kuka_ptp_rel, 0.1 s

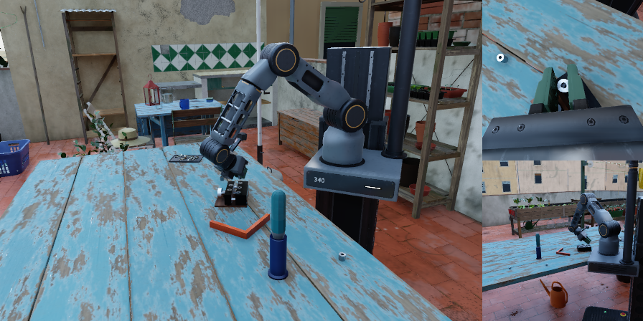R joints 44 46 100 -30 78 -21, 250 -313 847, -77 7 -64, 9 100 0, 16. Torso joints 472. Base. Camera 1260 194 1277, -85 -42 -32, -44 90 -3

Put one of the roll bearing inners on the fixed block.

PTP_REL {A1 0.02, A2 0.31, A3 -0.11, A4 -0.03, A5 -0.18, A6 0.08}
GRIP(8.9)
